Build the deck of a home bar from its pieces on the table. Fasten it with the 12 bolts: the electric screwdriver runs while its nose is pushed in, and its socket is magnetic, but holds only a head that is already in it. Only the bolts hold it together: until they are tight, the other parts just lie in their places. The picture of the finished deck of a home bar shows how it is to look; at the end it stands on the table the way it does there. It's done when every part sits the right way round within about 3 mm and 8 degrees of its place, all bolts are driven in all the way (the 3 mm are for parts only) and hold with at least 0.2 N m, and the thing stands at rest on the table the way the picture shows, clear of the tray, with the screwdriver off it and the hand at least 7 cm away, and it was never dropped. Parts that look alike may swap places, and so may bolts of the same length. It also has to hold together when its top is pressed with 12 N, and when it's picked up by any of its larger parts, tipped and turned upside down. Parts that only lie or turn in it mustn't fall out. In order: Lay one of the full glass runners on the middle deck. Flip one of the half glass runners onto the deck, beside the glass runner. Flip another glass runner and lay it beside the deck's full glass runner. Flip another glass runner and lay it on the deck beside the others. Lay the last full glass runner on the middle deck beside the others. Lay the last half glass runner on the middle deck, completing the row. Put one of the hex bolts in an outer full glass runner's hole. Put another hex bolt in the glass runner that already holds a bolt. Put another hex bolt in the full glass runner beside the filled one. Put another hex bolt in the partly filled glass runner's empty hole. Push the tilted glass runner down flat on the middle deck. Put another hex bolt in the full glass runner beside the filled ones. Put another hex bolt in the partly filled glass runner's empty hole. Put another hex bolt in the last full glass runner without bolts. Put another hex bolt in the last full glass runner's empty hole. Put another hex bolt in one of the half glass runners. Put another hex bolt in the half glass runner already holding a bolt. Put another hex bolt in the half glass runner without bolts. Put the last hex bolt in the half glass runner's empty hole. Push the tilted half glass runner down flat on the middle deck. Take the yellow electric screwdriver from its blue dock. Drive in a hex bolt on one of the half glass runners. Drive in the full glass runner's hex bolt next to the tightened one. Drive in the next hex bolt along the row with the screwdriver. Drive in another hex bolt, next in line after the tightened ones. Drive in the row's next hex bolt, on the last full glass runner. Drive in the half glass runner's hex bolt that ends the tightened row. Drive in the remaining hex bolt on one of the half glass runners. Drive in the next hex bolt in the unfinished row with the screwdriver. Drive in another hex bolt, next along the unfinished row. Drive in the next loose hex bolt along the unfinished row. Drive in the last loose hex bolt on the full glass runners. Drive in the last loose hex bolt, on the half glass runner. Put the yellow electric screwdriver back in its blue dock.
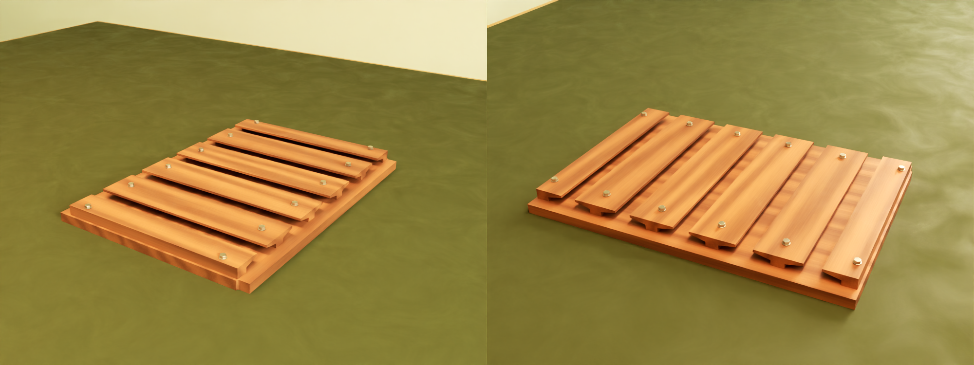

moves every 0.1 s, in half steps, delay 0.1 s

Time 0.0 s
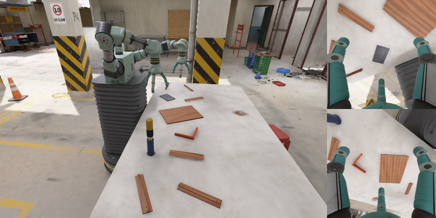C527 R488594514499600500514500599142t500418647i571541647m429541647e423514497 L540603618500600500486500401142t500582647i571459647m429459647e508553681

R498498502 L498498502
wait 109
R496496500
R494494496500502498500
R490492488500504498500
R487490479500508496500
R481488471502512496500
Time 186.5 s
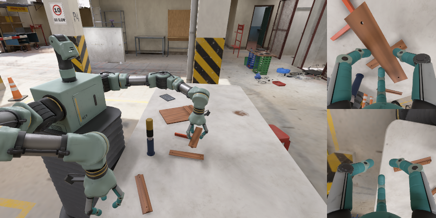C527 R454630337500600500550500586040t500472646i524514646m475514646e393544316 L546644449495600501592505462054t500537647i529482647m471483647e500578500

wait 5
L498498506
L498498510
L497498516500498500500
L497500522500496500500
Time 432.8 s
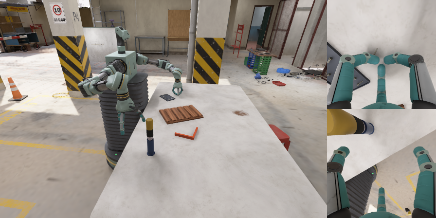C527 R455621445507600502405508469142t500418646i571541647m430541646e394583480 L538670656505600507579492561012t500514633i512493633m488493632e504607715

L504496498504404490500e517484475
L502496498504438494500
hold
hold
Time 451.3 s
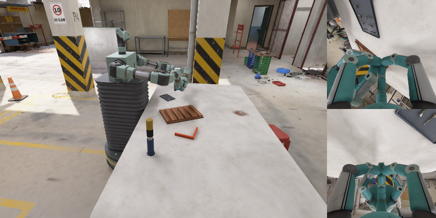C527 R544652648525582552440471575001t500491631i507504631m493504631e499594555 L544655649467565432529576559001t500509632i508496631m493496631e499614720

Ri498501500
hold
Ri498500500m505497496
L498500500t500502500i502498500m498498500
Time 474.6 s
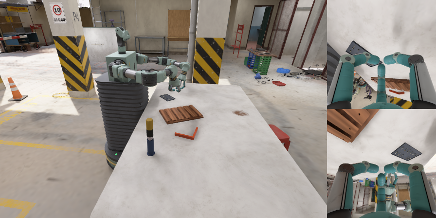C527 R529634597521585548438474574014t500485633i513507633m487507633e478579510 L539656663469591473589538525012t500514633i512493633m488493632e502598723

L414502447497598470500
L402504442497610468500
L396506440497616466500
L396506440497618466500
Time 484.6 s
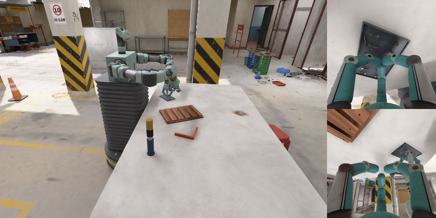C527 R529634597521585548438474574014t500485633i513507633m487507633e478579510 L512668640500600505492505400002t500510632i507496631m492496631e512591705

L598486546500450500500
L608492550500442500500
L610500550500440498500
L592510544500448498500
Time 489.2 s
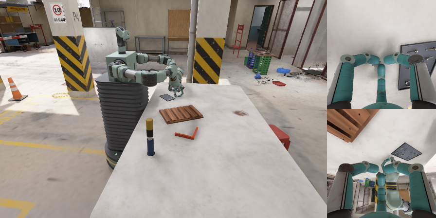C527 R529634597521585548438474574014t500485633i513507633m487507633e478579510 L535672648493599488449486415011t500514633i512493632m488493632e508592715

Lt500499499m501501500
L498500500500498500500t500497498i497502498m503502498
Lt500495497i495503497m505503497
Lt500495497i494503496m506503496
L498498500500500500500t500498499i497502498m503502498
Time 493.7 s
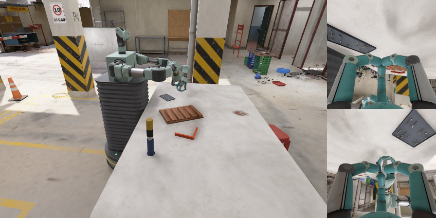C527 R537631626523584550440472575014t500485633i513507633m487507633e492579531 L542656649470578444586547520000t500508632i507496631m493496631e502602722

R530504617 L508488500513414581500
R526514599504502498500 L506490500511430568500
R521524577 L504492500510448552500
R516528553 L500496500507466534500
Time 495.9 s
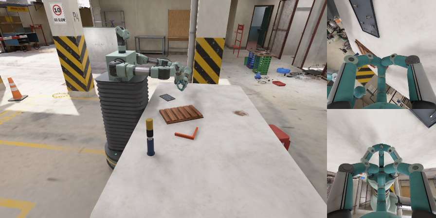C527 R545636649525582551441471575014t500485633i513507633m487507633e500583555 L544654649467566432529575559000t500508632i507496631m493496631e502604721

R491528486
R489546482
R487556481
R490558488
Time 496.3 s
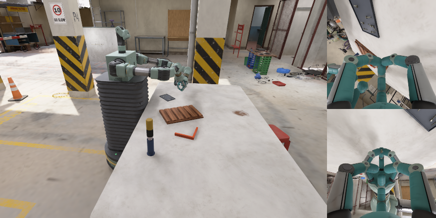C527 R544640648525582551441471575014t500485633i513507633m487507633e500585554 L544654649467566432529575559000t500508632i507496631m493496631e502604721

R494552498
R498542504
R502530510
R504520510
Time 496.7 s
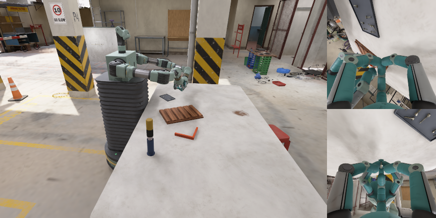C527 R543648647525582551441471575014t500485633i513507633m487507633e499591553 L544654649467566433529575559000t500508632i507496631m493496631e502604721

R502512508
hold
hold
hold
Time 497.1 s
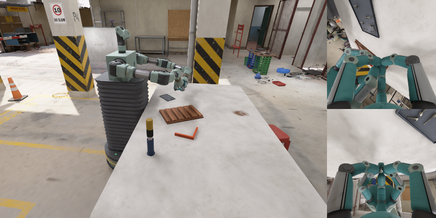C527 R544651648525582551441471575013t500485633i513507632m487507633e499593555 L544655649467566433529575559000t500508632i507497631m493497631e502604721

R498498500
hold
hold
Ri501501501
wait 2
Ri499500500m501500499
Rt500503499i496498498m504498498
Rt500505497i493496495m507496495
Rt500507496i490495494m509495494
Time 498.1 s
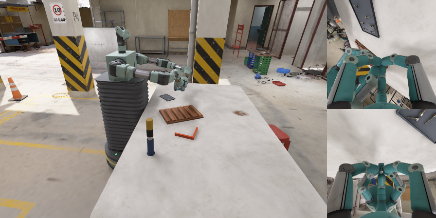C527 R544652648525582551441471575011t500486632i512506632m489506632e499593555 L544654649467566432529575559000t500508632i507497631m493497631e502604721

Rt500503498i495498497m505497497
Rt500504498i495497497m505497497
Rt500502499i497498498m503499499
Rt500500501i500500501m500500501
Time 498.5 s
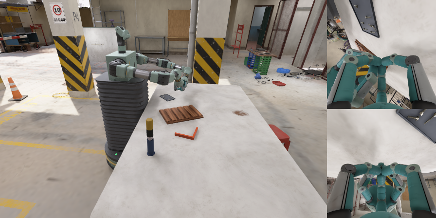C527 R544652648525582551441471575001t500490630i507504629m494503629e499593555 L544654649467566432529575559000t500508632i507497631m493497631e502604721

Rt500500501
hold
Rt500502500i499499500
Ri498499499m501499500
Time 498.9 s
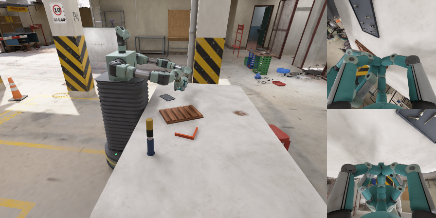C527 R544652648525582551441471575001t500490631i508504630m493504630e499593555 L544655649467566433529575559000t500508632i507497631m493497631e502604721

hold
Rm502499500
Ri498498499
hold
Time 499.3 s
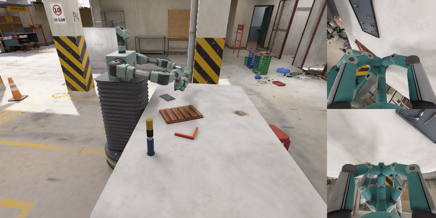C527 R544651648525582551441471575001t500491631i508504631m493504630e499593555 L544655649467566432529575559000t500508632i507497631m493497631e502604721

hold
Rt500502499 L496496498
hold
hold
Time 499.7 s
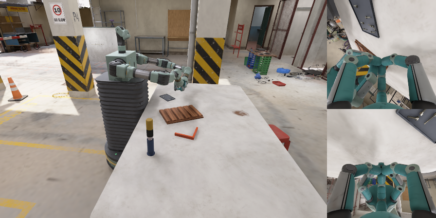C527 R544651648525582551441471575001t500491631i508504631m494504630e499593555 L544655649467566432529575559000t500508632i507496631m493497631e502604721

Li497502498
hold
Lm504501498
hold
hold
hold
Ri497498498 Li496501498
hold
hold
hold
hold
hold
hold
hold
hold
hold
hold
Rt500501500
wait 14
Lt500498499i498501499m503501499
Lt500499500i499500500m501500500
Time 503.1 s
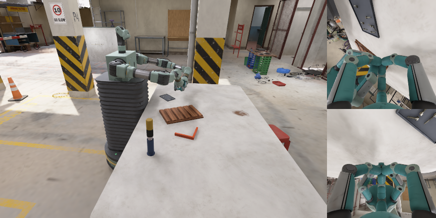C527 R544652648525582551441471575001t500491631i507504631m494504631e499593555 L544655649467566432529575559000t500508632i507497632m493497632e502604721

Lt500501500i501500500m499499500
Lt500503500i503498500m497498500
hold
hold
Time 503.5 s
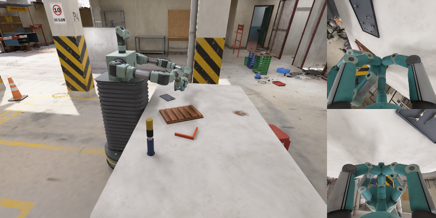C527 R544652648525582551441471575001t500491631i507504631m494504631e499593555 L544654649467566432529575559004t500511632i509496631m491496631e502604721

Lm499498501
Rt500502499m502499499 Lm499498501
L498500500t500502500i503497501m497497501
R498496498 L498502502
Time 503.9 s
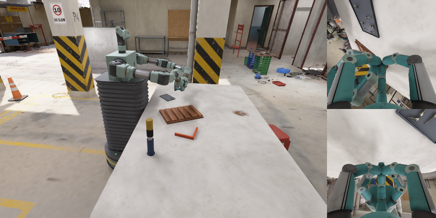C527 R544652648525582551441471575000t500491631i507504631m494504631e499593555 L544654649467566432529575559006t500511632i510495632m490496631e502604721

R498494498i496498497 L500504504m497497501
R496490496 L500506504
R494486494 L500506508m500499500
R492482490 L503500514m501500500
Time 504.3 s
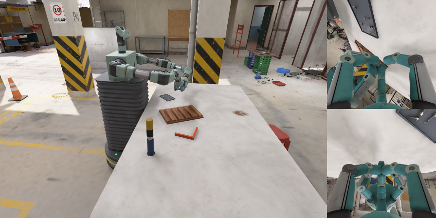C527 R544651648525582551441471575000t500491631i507504631m494504631e499593555 L545655650467566432529575559012t500513632i512493632m487493633e502604721

R492480488t500501500 L505494520t500501500
R494482488 L509484526
R494486488 L511480528
R497490486498500500500 L511476526
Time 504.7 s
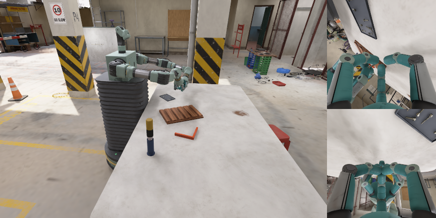C527 R543649647525582551441471575000t500491631i507504631m494504631e499592553 L546655653467566432529575559012t500514632i513493632m488493632e502604722

R499492480496500502500 L511476522
R499492472494500502500 L507478518
R499494462492500504500 L504482512500502498500
R502494452488500506500 L494488506500510494500
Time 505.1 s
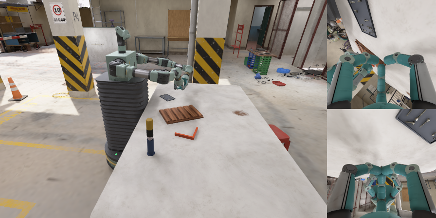C527 R544648644524583549441472576000t500491631i507504631m494504631e499590552 L548652656467566432529575559012t500514632i513493632m488493632e502602722

R504496444486500507500 L480494497500522488500
R508498436484500507500 L462500491501544478500
R509502426482500509500 L445502484499564468500
R509504418480500509500 L427504477500586458500
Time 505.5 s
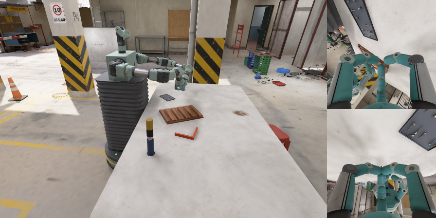C527 R544648636521588543442476578000t500491631i507504631m494504631e498587549 L545652657463568437541573555012t500514632i513493632m488493632e502600722

R507506412478500511500 L413506473500600450500
R509506408476500511500 L403510468500610446500
R510506406476500511500 L399510468500616442500
R509506408475500513500 L395512466500618442500
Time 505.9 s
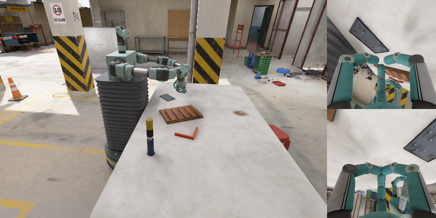C527 R546649622516593533443482580000t500491631i507504631m494504631e498583545 L532653653455579458579557523012t500514632i513493632m488493632e504597721

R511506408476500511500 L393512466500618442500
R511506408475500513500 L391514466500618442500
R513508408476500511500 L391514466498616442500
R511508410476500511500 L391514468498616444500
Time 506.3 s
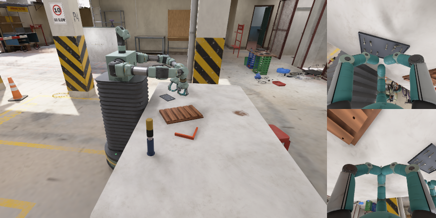C527 R548651608510597521444488582000t500491631i507504631m494504631e497579543 L517656649465592485590529468012t500514632i513493632m488493632e505592720

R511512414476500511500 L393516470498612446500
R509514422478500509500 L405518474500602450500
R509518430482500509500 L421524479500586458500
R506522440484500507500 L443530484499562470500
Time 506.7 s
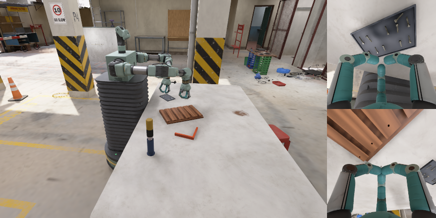C527 R550653595505599509444495583000t500491631i507504631m494504631e497577543 L502660645488599499563506422012t500514632i513493632m488493632e508589716

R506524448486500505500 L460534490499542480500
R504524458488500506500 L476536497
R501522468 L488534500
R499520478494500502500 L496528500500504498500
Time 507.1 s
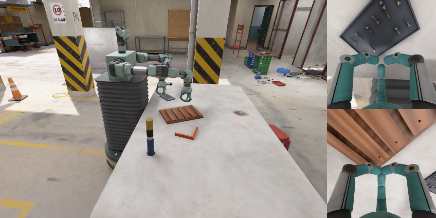C527 R551657587501600502444499583000t500491631i507504631m494504631e497578543 L497665644499600500544500410012t500514632i513493632m488493632e510590711

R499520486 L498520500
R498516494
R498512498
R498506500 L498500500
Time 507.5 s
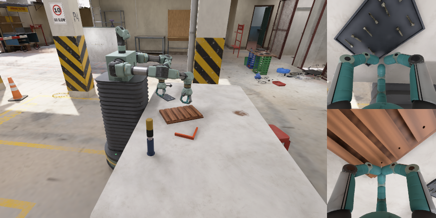C527 R551660585500600500444500583000t500491631i507504631m494504631e497579544 L497668644500600500543500410012t500514632i513493632m488493632e510592710

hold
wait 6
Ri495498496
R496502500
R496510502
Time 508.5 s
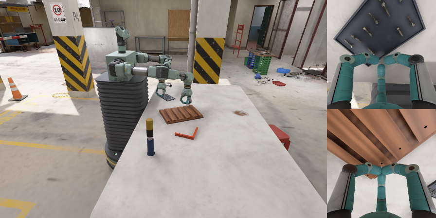C527 R551661585500600500444500583000t500491631i507504631m494504631e497580544 L497669644500600500543500410012t500514632i513493632m488493632e510592710

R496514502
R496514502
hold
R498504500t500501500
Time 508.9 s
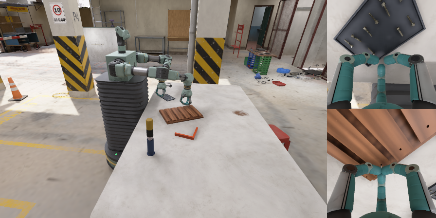C527 R551663585500600500444500583000t500491631i507504631m494504631e497581544 L497669644500600500543500410012t500514632i513493632m488493632e510592710

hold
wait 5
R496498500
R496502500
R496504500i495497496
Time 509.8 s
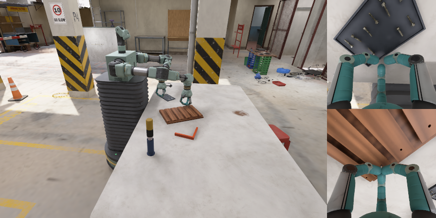C527 R551664585500600500444500583000t500491631i507504631m494504631e497582544 L497669644500600500543500410012t500514632i513493632m488493632e510592710

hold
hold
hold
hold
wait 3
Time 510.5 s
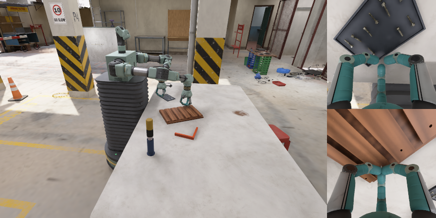C527 R551665585500600500444500583000t500491631i507504631m494504631e497583544 L497669644500600500543500410012t500514632i513493632m488493632e510592710

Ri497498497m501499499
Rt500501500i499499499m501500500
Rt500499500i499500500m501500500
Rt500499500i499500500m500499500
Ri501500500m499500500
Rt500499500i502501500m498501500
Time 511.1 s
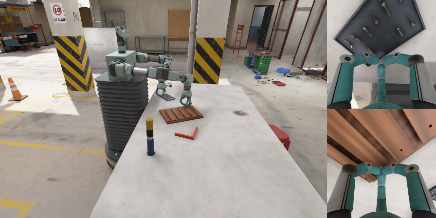C527 R551665585500600500444500583001t500490631i507504632m494504631e497583544 L497669644500600500543500410012t500514632i513493632m488493632e510592710

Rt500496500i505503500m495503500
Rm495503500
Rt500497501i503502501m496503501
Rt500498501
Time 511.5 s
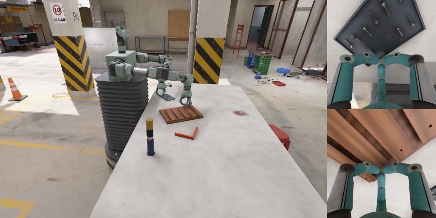C527 R551665585500600500444500583009t500487631i511506632m489506631e497582544 L497669644500600500543500410012t500514632i513493632m488493632e510592710

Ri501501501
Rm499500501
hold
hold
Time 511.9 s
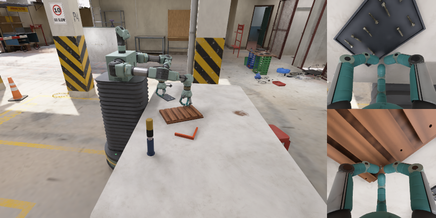C527 R551665585500600500444500583013t500485632i512507632m488507632e497582544 L497669644500600500543500410012t500514632i513493632m488493632e510592710

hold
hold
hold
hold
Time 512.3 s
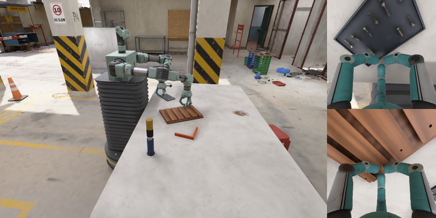C527 R551665585500600500444500583013t500485632i512507632m487507633e497582544 L497669644500600500543500410012t500514632i513493632m488493632e510592710

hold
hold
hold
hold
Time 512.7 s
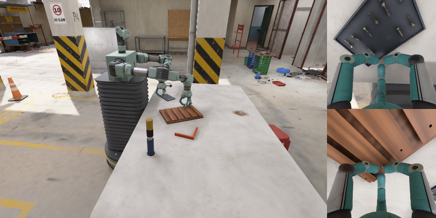C527 R551665585500600500444500583013t500485632i512507632m487507633e497582544 L497669644500600500543500410012t500514632i513493632m488493632e510592710

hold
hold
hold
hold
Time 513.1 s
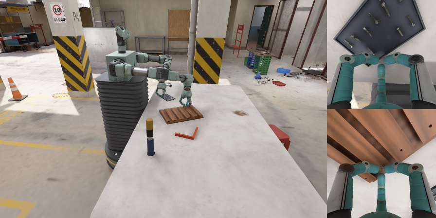C527 R551665585500600500444500583013t500485632i512507632m487507633e497582544 L497669644500600500543500410012t500514632i513493632m488493632e510592710

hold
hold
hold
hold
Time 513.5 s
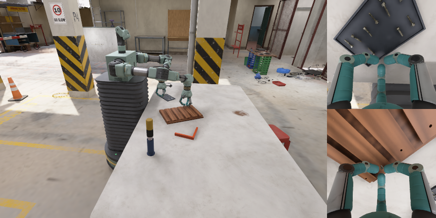C527 R551665585500600500444500583013t500485632i512507632m487507633e497582544 L497669644500600500543500410012t500514632i513493632m488493632e510592710

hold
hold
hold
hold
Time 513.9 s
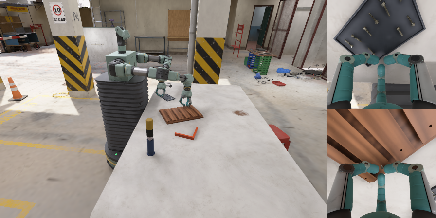C527 R551665585500600500444500583013t500485632i512507632m487507633e497582544 L497669644500600500543500410012t500514632i513493632m488493632e510592710

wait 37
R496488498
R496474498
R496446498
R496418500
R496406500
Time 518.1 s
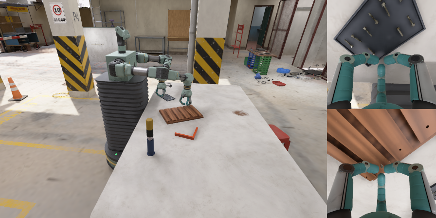C527 R551662585500600500444500583013t500485632i512507632m487507633e497581544 L497669644500600500543500410012t500514632i513493632m488493632e510592710

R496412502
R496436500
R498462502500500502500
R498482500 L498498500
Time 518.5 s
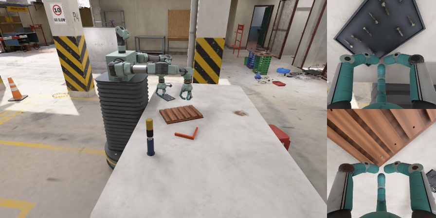C527 R551649585501600500444500583013t500485632i512507632m487507633e497572542 L497669644500600500543500410012t500514632i513493632m488493632e510592710

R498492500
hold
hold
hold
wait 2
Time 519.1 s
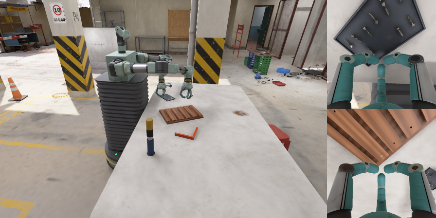C527 R551647585500600500444500583013t500485632i512507632m487507633e497571543 L497669644500600500543500410012t500514632i513493632m488493632e510593710

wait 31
L498488500
L498476500500498500500
L502456500500488500500
L508436498500474500500
L520412497500454500500
